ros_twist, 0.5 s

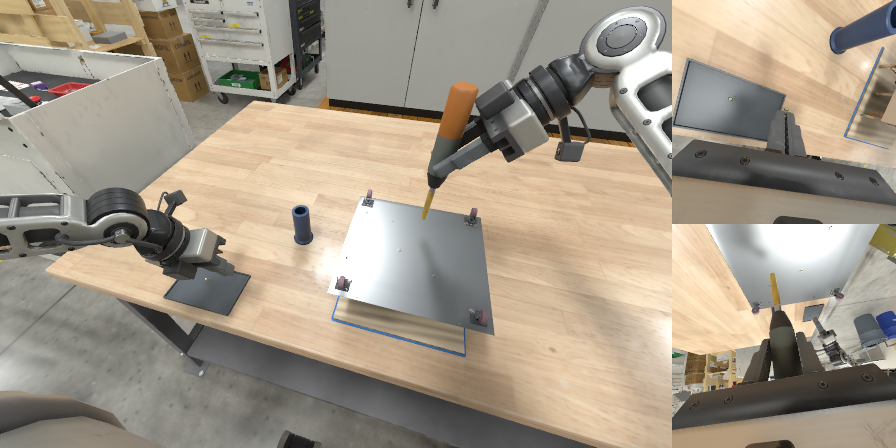R 512 -38 276, -7 68 -73, -100 -10 0, 34. L 353 309 72, 32 -25 -91, 13 -94 31, 2. Base. Head 16 46. Camera 118 22 510, 67 19 -72, 27 -96 0

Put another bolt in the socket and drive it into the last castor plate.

right_twist: {linear: {x: -0.034, y: 0.088, z: 0.019}, angular: {x: 0.00, y: 0.01, z: 0.05}}
right_gripper: {position: 0.000}
left_twist: {linear: {x: 0.037, y: -0.056, z: 0.032}, angular: {x: -0.20, y: -0.41, z: -0.54}}
left_gripper: {position: 0.000}
cmd_vel: {linear: {x: 0.000, y: 0.000}, angular: {z: 0.000}}
head: {pan: 0.00, tilt: 0.00}
